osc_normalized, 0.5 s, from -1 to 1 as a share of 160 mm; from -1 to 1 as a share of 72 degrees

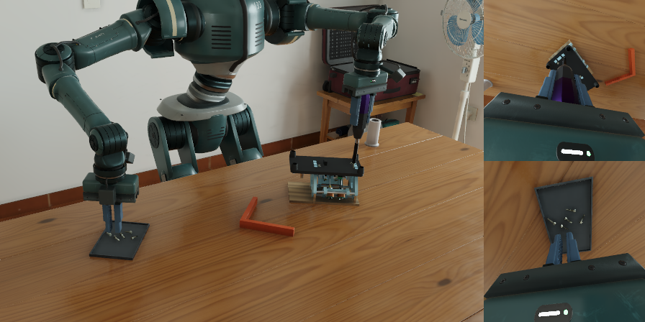R 407 -514 44, 0 0 -100, 59 81 0, 10. L 517 114 228, 0 0 -100, 1 -100 0, 32. Base. Camera 1435 -905 688, -74 53 -40, 57 82 4

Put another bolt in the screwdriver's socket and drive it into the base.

[0.000, 0.000, 0.000, 0.000, 0.000, 0.000, 0.82, 0.005, -0.003, -0.064, 0.000, 0.000, 0.000, 1.00, 0.000, 0.000, 0.000]
